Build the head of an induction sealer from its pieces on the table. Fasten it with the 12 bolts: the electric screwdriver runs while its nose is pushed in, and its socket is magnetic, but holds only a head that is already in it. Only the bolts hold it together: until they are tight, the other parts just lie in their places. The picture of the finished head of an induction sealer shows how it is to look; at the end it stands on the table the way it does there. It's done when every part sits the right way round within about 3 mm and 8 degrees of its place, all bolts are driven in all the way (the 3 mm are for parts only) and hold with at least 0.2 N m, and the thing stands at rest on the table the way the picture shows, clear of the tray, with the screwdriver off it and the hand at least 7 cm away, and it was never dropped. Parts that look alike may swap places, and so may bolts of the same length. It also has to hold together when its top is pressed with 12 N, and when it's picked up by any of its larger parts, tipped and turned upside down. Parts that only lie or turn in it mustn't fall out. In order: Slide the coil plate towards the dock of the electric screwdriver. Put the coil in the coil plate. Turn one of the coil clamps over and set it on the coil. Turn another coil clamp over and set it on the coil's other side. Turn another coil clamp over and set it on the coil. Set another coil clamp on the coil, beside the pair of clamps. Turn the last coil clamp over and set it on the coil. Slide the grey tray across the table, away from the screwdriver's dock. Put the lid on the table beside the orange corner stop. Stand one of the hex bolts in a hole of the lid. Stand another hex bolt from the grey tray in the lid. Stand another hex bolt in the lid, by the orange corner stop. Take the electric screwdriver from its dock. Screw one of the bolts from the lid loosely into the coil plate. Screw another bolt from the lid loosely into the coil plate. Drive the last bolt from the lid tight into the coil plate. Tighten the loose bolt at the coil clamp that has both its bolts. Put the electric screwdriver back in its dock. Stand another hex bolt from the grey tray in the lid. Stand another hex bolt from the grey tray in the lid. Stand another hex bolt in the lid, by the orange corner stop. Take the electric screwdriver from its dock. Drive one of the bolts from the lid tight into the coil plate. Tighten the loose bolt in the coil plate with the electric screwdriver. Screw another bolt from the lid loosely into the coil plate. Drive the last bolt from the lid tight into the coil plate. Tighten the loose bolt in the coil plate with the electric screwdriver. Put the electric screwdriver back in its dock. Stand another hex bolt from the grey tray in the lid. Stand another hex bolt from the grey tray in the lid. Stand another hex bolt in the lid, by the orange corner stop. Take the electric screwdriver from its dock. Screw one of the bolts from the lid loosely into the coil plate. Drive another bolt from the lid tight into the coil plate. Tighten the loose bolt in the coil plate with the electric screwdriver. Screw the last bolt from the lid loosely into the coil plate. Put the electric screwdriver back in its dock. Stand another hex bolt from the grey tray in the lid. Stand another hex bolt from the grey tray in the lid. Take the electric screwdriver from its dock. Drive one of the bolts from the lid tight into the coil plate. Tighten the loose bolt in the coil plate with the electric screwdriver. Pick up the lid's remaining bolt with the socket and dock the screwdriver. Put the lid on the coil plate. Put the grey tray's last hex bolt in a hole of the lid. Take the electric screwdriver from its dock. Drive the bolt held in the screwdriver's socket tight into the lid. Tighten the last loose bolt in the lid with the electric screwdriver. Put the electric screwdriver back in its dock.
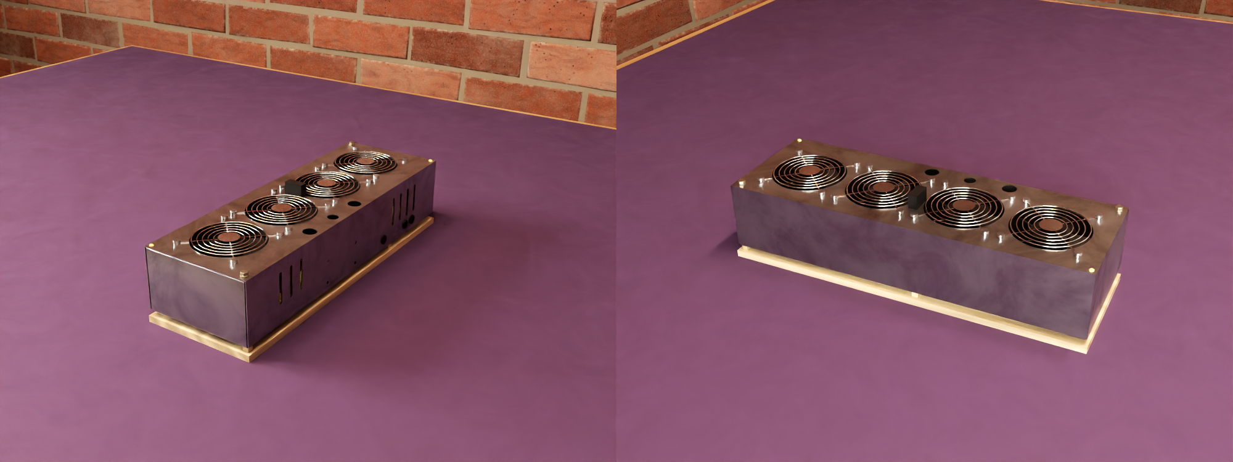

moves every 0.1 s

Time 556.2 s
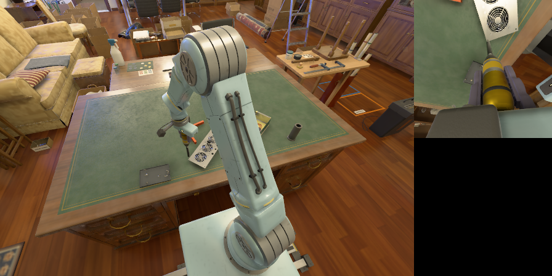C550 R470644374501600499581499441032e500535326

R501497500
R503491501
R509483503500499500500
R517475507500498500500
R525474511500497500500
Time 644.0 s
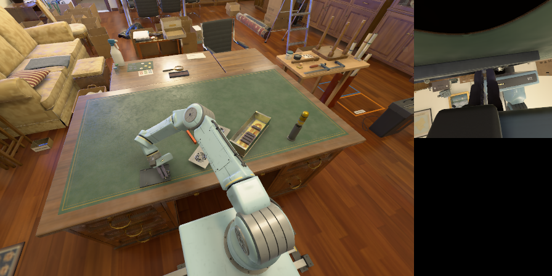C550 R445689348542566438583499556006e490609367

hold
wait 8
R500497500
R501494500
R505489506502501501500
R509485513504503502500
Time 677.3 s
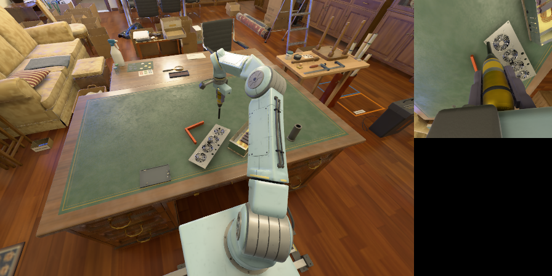C550 R514637441501600499556499417032e544573366

R541487496500489500500
R548493496499487499500e529495491
R550495497499487499500
R551498498500486499500
R551499496500486499500
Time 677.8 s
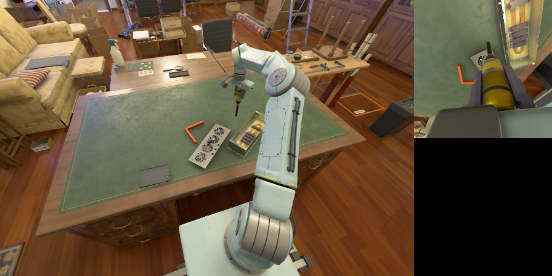C550 R536633439501600498572498431032e558569361

R550499494500486500500
R549499495500487500500
R539500496500490499500e521504493
R527503497500493499500
R514508499500496500500
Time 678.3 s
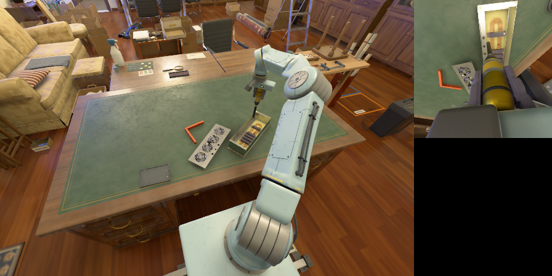C550 R562634437502600499587498450032e571570357

R505512501
R501520501
R501525500
R501522500
R499515500
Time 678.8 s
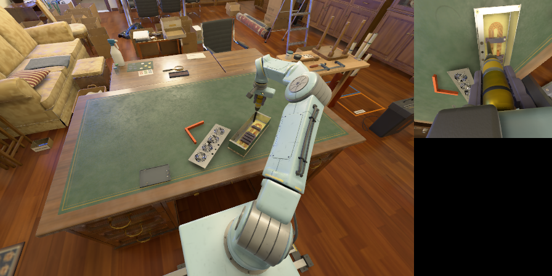C550 R563644437502600499587498451032e573575359

R499507500
hold
hold
hold
hold
hold
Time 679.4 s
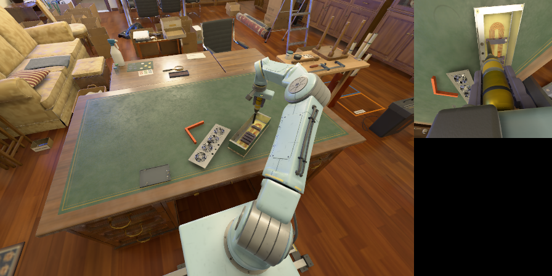C550 R563647438502600499587498451032e573575359

hold
hold
hold
hold
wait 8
R500502499
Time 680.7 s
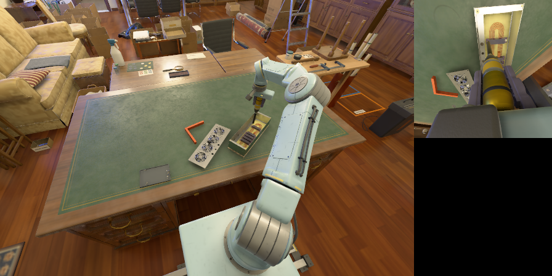C550 R563647438502600499587498451032e573575359

R500505499
R500505500
R499504500
R498504499
R499504499
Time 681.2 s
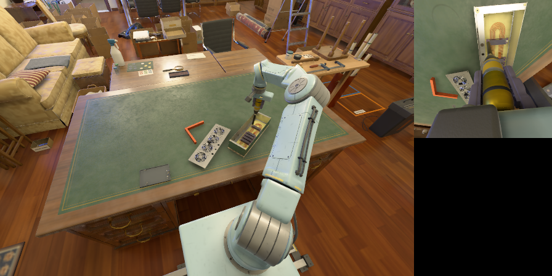C550 R563649437502600499587498451032e573576360

R500502500
R500501500
R499501500
R499502500
R500501500
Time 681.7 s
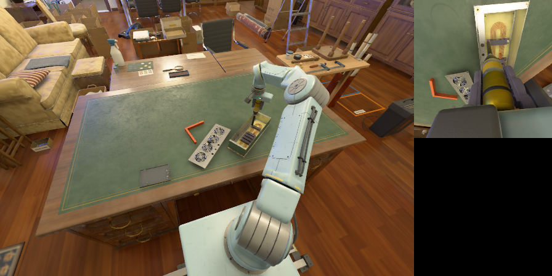C550 R563651437502600499587498451032e573577360

hold
hold
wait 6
R500500500
R499501500
R499502500
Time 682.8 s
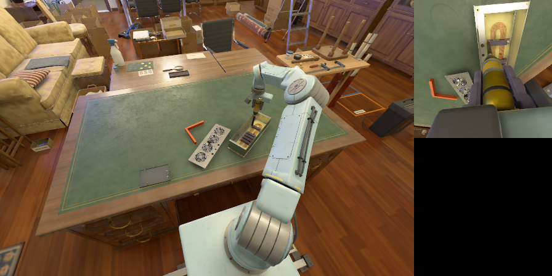C550 R563651437502600499587498451032e573577360

R500502499
R500503499
R500504500
R500505500
hold
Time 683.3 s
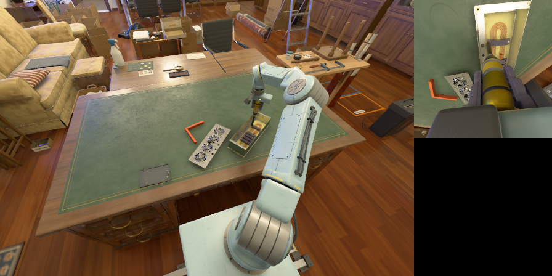C550 R562652437502600499587498451032e573578360

R500504500
hold
hold
hold
hold
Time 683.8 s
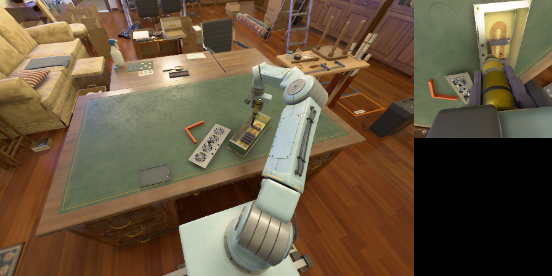C550 R562652437502600499587498451032e573578361

hold
hold
hold
hold
hold
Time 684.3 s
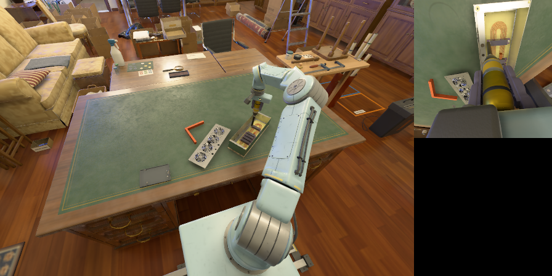C550 R562652437502600499587498451032e573578361

hold
hold
hold
hold
R501503501
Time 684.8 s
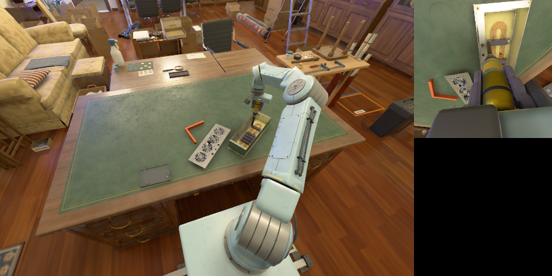C550 R562652437502600499587498451032e573578361

R502503501
hold
hold
R500504501
hold
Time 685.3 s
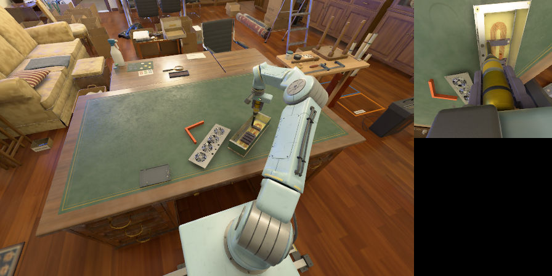C550 R563652437502600499587498451032e573578361

hold
R501503501
R502504501
hold
R501504501501499499500
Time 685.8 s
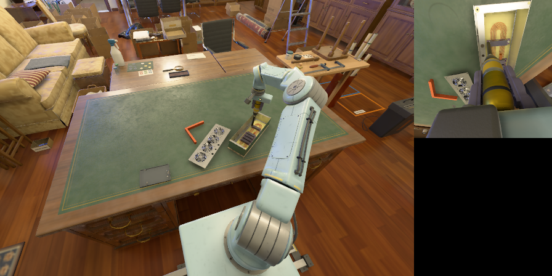C550 R563653438501600498587498451032e573578361

hold
R501503501
hold
R501503501
hold
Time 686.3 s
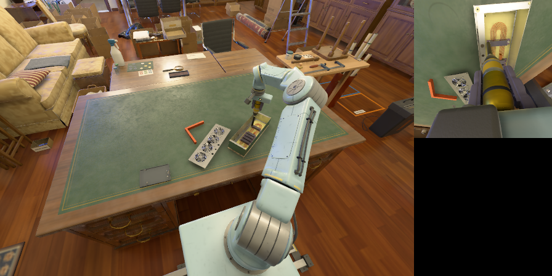C550 R563653438502600498588498452032e573578361

hold
hold
hold
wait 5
R501504500
R500505500
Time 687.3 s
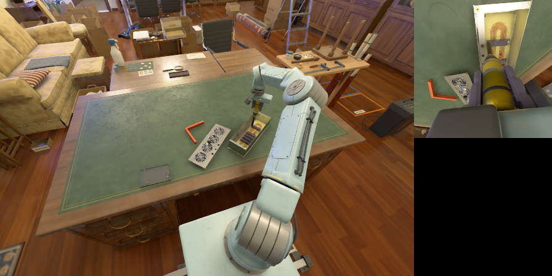C550 R563653437502600499588498452032e573578361

R500505500
hold
hold
R501504500
hold
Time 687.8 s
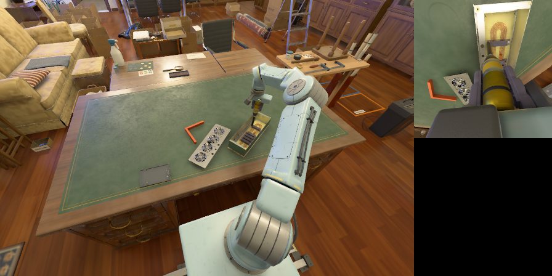C550 R563653437502600499588498452032e573578361

hold
R501504500
hold
hold
hold
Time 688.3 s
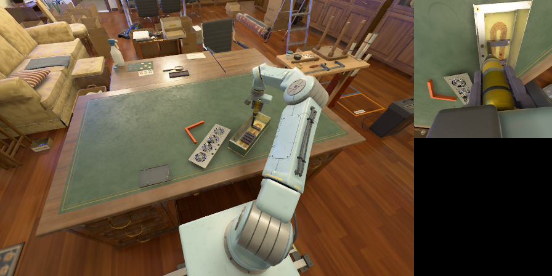C550 R563653437502600499588498452032e573578360

R500504501
hold
hold
hold
hold
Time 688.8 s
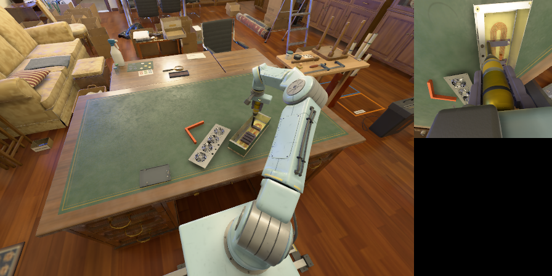C550 R562653437502600499588497452032e573578361

hold
hold
R500504501
hold
R500504501
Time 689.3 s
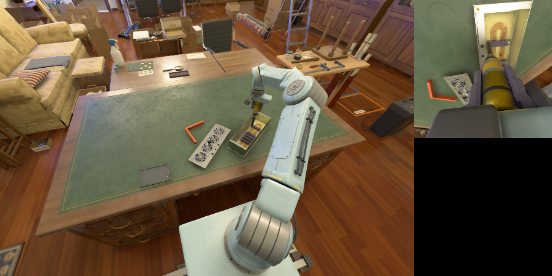C550 R562654437502600498588497452032e573578361

hold
hold
hold
hold
hold
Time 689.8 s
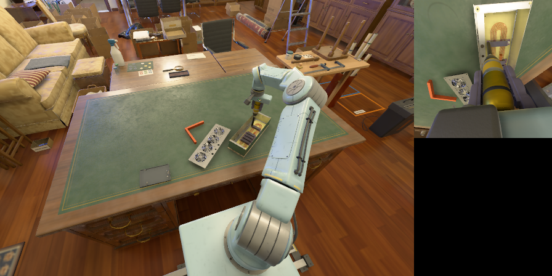C550 R562654438502600499588497452032e573578361

hold
hold
hold
R500503500
R501501500
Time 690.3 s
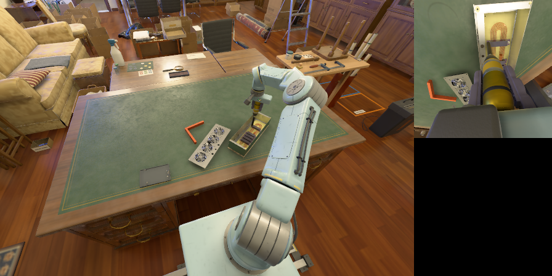C550 R562653437502600499588497452032e573578361

R501499500
hold
R501502500
R500505500
R500506500
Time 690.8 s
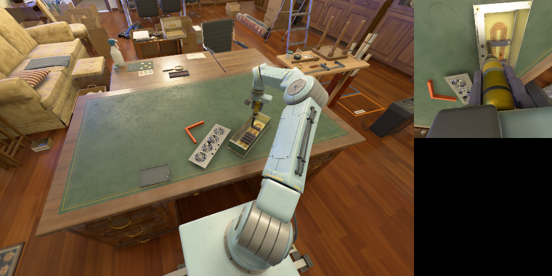C550 R563653437502600499588498452032e573578360

R500505500
hold
hold
hold
hold
